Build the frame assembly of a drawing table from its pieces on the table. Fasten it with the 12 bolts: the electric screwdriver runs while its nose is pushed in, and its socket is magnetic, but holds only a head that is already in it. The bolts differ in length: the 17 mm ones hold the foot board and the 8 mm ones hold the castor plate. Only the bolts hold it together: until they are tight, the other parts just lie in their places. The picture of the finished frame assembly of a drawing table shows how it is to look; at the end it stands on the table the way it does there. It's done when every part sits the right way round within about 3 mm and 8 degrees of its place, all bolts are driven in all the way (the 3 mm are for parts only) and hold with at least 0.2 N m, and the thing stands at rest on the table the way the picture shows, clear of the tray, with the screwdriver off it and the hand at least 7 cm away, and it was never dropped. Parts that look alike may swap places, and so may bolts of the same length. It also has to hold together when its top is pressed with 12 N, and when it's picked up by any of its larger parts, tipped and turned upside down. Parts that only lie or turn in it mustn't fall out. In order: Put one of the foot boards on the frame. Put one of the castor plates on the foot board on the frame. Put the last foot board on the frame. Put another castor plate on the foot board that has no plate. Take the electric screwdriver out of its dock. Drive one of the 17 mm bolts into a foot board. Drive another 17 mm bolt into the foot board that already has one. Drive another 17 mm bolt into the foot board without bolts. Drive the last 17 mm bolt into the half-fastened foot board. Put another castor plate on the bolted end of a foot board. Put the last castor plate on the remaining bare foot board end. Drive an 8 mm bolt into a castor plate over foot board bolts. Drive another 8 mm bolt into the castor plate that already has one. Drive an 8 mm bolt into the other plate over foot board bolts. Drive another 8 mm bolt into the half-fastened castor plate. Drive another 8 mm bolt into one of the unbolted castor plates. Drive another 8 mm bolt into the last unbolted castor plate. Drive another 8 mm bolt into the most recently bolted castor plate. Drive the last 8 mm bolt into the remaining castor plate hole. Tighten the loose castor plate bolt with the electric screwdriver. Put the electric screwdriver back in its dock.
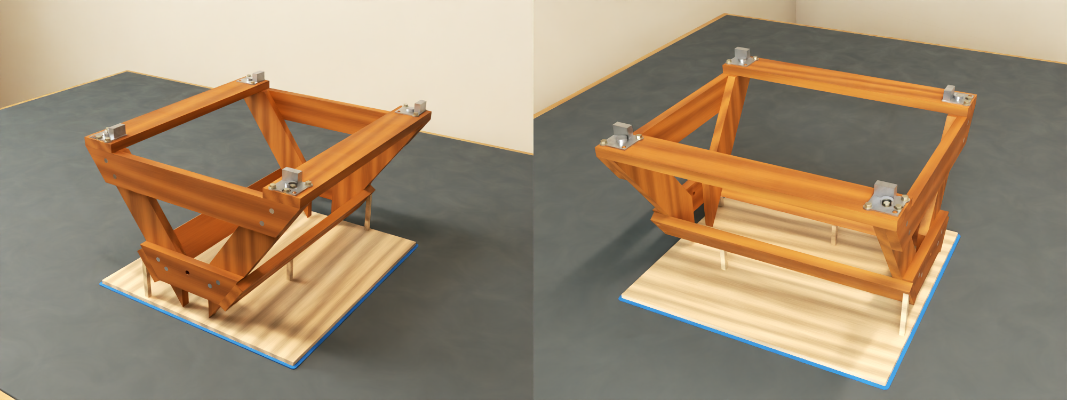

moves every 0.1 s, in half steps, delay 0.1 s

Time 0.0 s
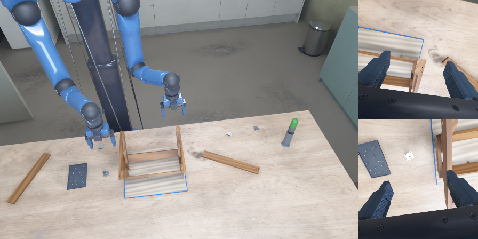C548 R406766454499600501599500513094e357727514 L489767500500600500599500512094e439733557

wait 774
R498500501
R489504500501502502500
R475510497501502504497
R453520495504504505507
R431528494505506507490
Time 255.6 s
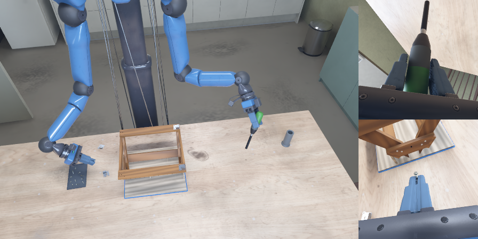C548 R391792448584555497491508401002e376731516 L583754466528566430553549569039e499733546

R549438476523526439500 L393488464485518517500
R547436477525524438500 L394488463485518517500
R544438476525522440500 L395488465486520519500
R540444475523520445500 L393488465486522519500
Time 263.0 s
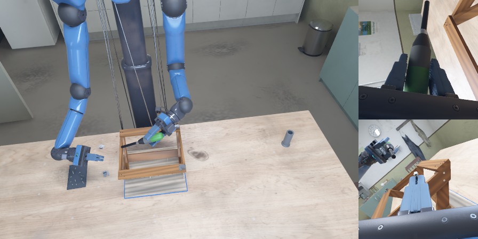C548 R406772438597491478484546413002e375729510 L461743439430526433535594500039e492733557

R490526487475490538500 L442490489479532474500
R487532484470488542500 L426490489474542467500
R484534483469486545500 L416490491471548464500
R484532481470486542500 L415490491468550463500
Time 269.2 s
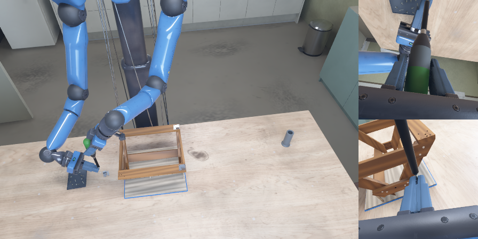C548 R400784431592538489488500401002e374728506 L397745431436576498505501400039e470717503

L501500502
hold
L501500504
hold
L501500502
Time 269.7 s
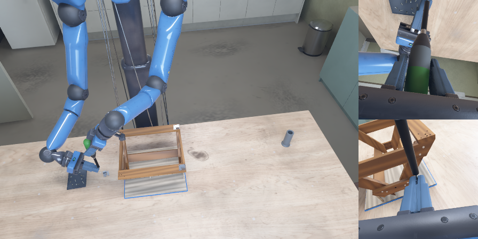C548 R400784432592539489488500401002e374728506 L397745432435576497505501400039e470718503

L500500500500494500500
L500500500500488500500
R500498500499500498500 L503500501500486500500
L502500499501486502500
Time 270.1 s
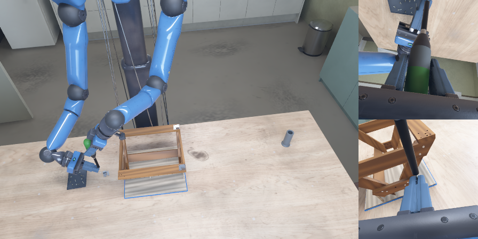C548 R401784431592538489488500401002e374728506 L398745431436576492512500401039e471719505

L500500500500488500500
L500498500500488500500
hold
hold
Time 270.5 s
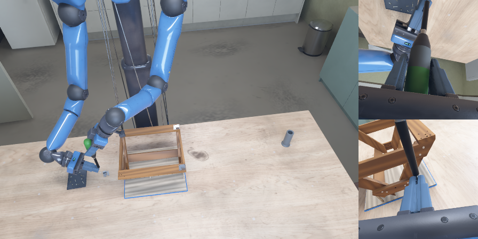C548 R400784431592538489488500401002e374728506 L398746431436576487520500402039e471720507

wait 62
R501500502500500500514
R501500502500500500507
hold
R500498500
hold
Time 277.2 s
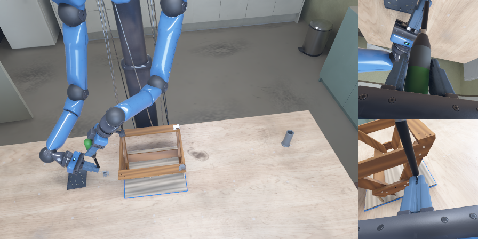C548 R400784431592538489488500401015e374728506 L398746431436576488520501402039e471720507

hold
hold
L500490500
L500480500500498500500
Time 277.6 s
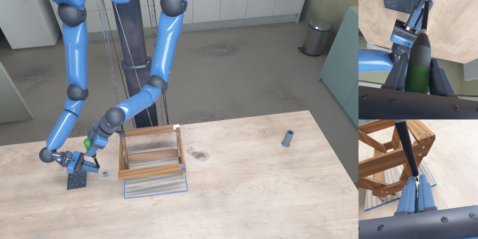C548 R400784431592538489488500401007e374728506 L398746431436576488520501402039e471720507

L501466502
L504452500
L526454490500492500500
L553470476502480499500
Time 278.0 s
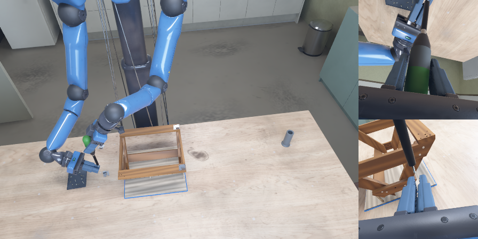C548 R400784431592538489488500401007e374728506 L400737430437576485523501403039e471719506

R497504503495496504500 L574482470503472501500
R492508507489492509500 L585482466501468502500
R479516513479484517500 L587482465500470500500
R465526521466472529500 L580484470497472499500
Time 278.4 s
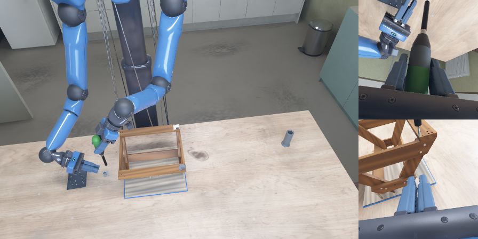C548 R398786433590544491495490401007e374728506 L418733422441576473545502410039e477721507

R454532525458464534500 L558502479497480499500
R450536527456460535500 L532526487500490500500
R448538525456458535500 L513532495500496500500
R447540524456456535500 L504526500
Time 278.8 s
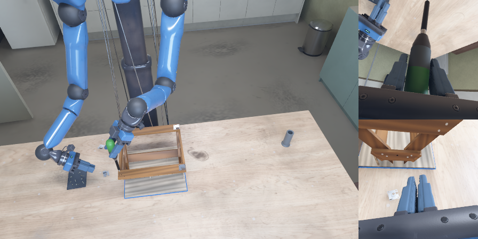C548 R389793438579562497525465410007e374728508 L426736419445576466553501415039e481723509

R446540522458456534500 L501514502
R446538522458454534500
R449534523458454534500
R451534522458454534500 L501498502
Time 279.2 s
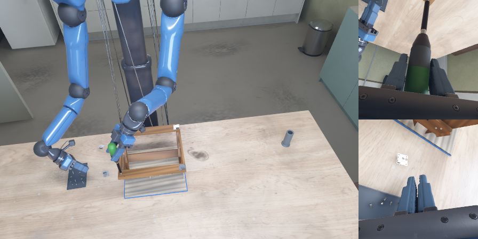C548 R376802443558581497567450444007e375730513 L426739419445576466553501415039e481724510

R450534520459452536500
R451530518460452535500
R453528517461452537500
R452526515463452537500
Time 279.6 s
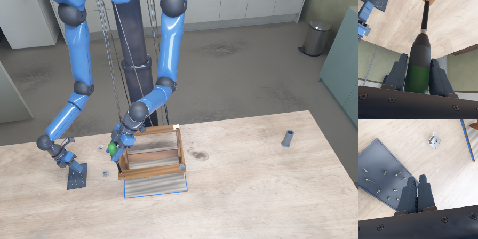C548 R366809447540591490589459483007e379732522 L426739419445576466553501415039e481724510

R452524515466452538500
R452524515467452541500
R460530512472458537500
R470536510479468528500
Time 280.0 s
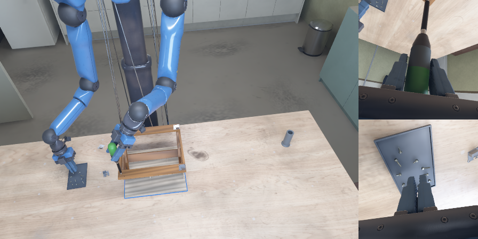C548 R355816450517595475595491528007e383733530 L426739419445576466553501415039e481724510

R483536507488482518500
R494530502
R499518498
R500506500500500500500
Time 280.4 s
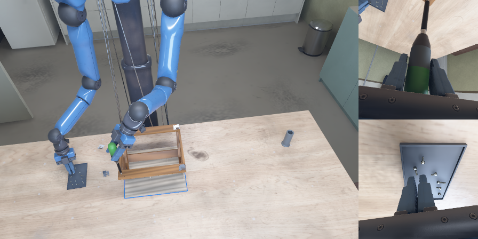C548 R352822451512595471593500536007e383733531 L426739419445576466553501415039e481724510

hold
hold
hold
hold
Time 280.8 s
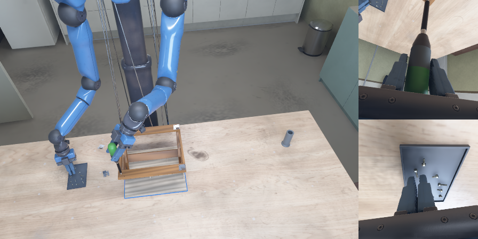C548 R352822451512595471593500536007e383733531 L426739419445576466553501415039e481724510

R500500500
hold
hold
hold
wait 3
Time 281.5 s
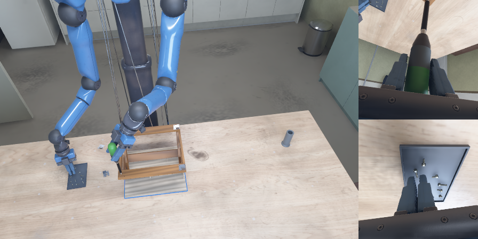C548 R352822451512595471593500536007e383733531 L426739419445576466553501415039e481724510

hold
hold
hold
hold
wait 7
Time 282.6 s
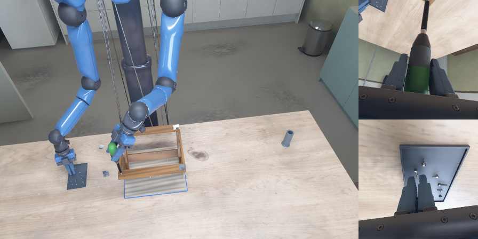C548 R352822451512595471593500536007e383733531 L426739419445576466553501415039e481724510

hold
hold
hold
hold
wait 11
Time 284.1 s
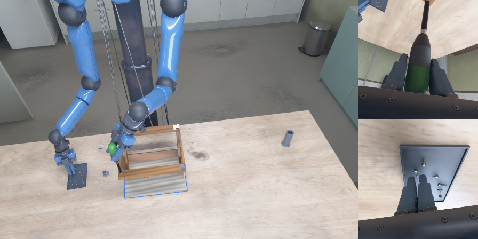C548 R352822451512595471593500536007e383733531 L426739419445576466553501415039e481724510

hold
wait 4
R500502500 L500500500
R497506499 L500502500
R497508499 L500502500
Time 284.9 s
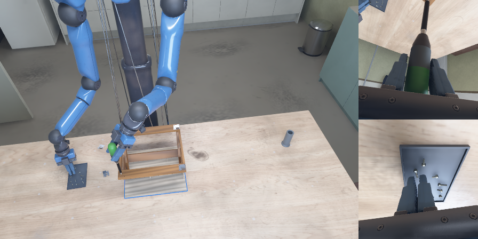C548 R352823451512595471593500536007e383733530 L426739419445576466553501415039e481724510

R500508500 L501502502
R501506502 L501502502
R501504502
L501500502
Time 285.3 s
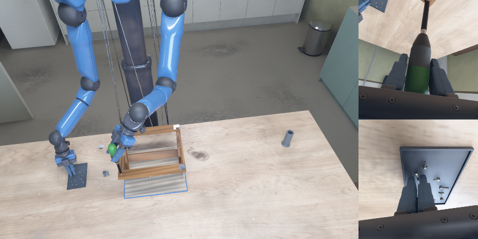C548 R352825451512595471593500536007e382733529 L426740419445576466553501415039e481724510

R501502502500500500492 L500502500
L500502500
L500500500
L500500500
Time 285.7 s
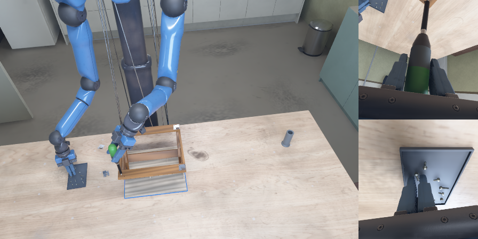C548 R352824451512595471593500536007e383733530 L426741419445576466553501415039e481724510

hold
hold
hold
hold
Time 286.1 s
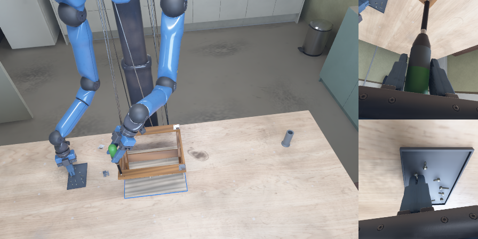C548 R352825451512595471593500536002e382733529 L426741419445576466553501415039e481724510

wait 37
L501500502
L501502502
L500504500
hold
L501502502
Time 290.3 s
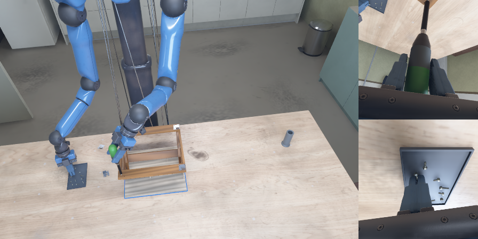C548 R352825451512595471593500536002e382733530 L426742418445576466553501415039e481724511

hold
L500500500
L500500500
hold
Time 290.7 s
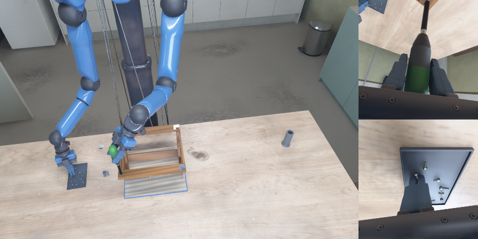C548 R352825451512595471593500536002e382733530 L427743419445576466553501415039e481724511

L501502502
L500506500
L500512500
R500502500 L500514500
hold
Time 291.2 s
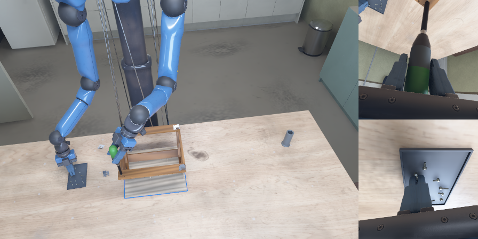C548 R352824451512595471593500536002e382733529 L427744419445576466553501415039e481724511

hold
L500510500
hold
hold
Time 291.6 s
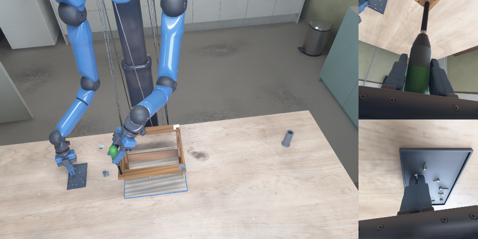C548 R352825451512595471593500536002e382733529 L427744419445576466553501415039e482724511

R499492498
R502480499
R511468496506512489500
R527462491516528476500
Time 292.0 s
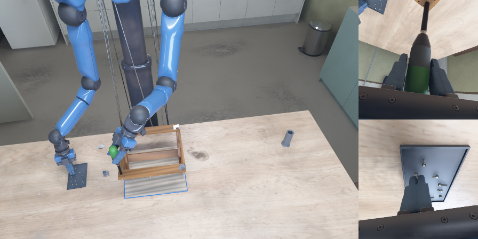C548 R354819451515595473595493530002e383733530 L427744419445576466553501415039e481724511

R538464487524538469500
R544470486528544463500
R545472484532548461500
R548470485534550462500
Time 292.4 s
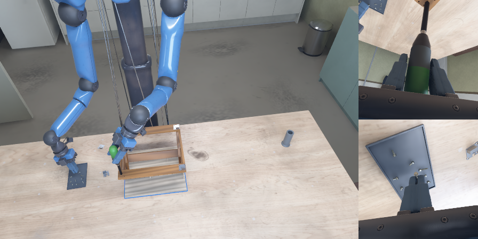C548 R362813448531594484595468497002e380733524 L427744419445576466553501415039e481724511

R550468484537550463500
R549468482537548463500 L500510500
R550464480538548465500
R552462479540548466500
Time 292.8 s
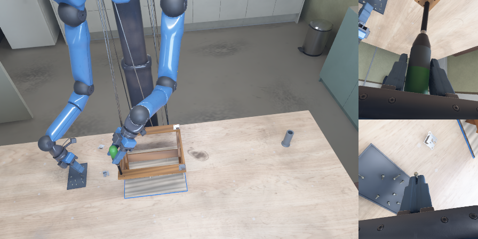C548 R373806444551586494574452453002e377731516 L427744419445576466553501415039e481724511

R552462479540546466500
R552460479540546466500
R553458476540546466500
R553460476542546466500
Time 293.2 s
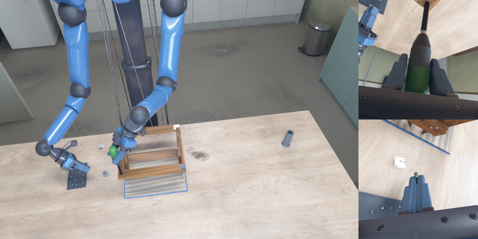C548 R385797440570572497539459418002e375729511 L427744419445576466553501415039e481724511

R552458475542544466500
R550458475542542466500
R547460477542540466500
R541464479539536467500 L500510500
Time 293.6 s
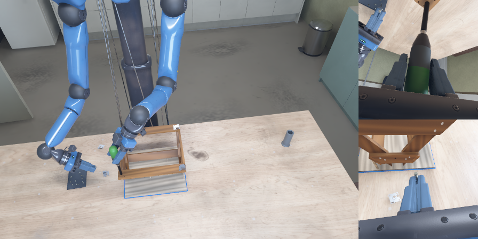C548 R396788434584553492501484401002e375729508 L427744419445576466553501415039e481724511

R530474484529526475500
R518484491517516484500
R509492494508508493500
hold
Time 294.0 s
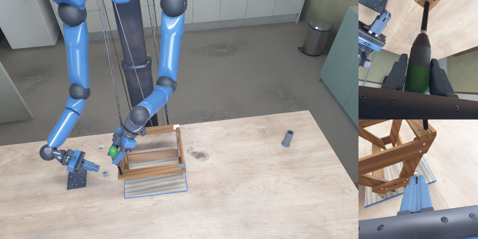C548 R401784432589543488486500401002e375729508 L427744419445576466553501415039e481724511

hold
hold
hold
hold
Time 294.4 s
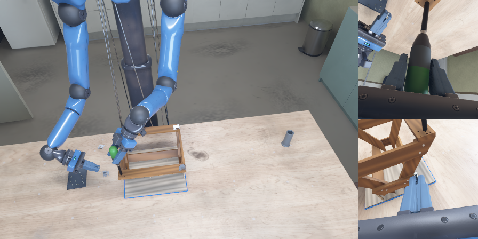C548 R401784432589543488486500401002e375729508 L427744419445576466553501415039e481724511

hold
hold
hold
hold
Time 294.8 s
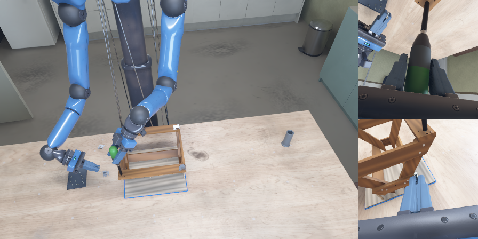C548 R401784432589543488486500401002e375729508 L427744419445576466553501415039e481724511

hold
hold
L500508500
hold
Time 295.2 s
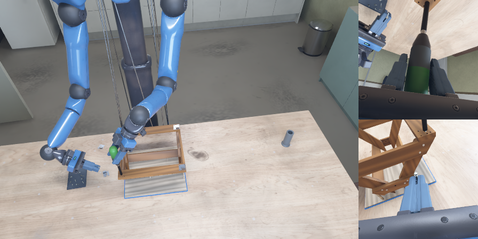C548 R401784432589543488486500401002e375729508 L427745419445576466553501415039e482724511

L500510500
hold
hold
hold
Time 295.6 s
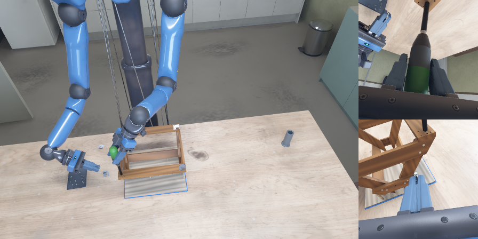C548 R401784432589543488486500401002e375729508 L427745419445576466553501415039e481724511

hold
hold
hold
hold
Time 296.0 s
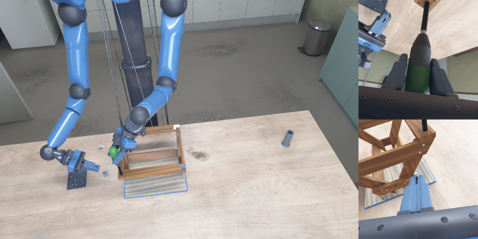C548 R401784432589543488486500401002e375729508 L427745419445576466553501415039e481724511

hold
hold
hold
hold
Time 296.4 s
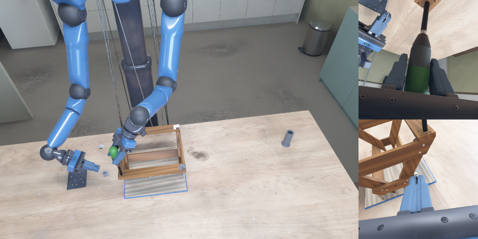C548 R401784432589543488486500401002e375729508 L427745419445576466553501415039e481724511

L500508500
hold
hold
hold
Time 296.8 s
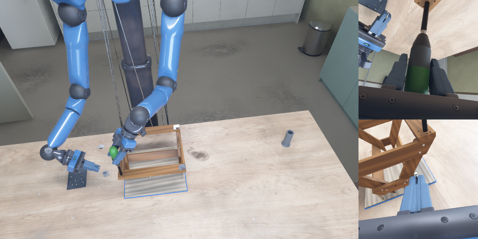C548 R401784432589543488486500401002e375729508 L427745419445576466553501415039e482724511

hold
L500508500
hold
hold
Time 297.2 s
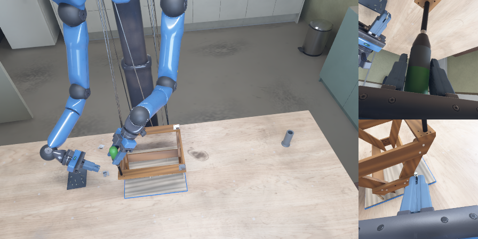C548 R401784432589543488486500401002e375729508 L427745419445576466553501415039e482724511

hold
hold
hold
hold
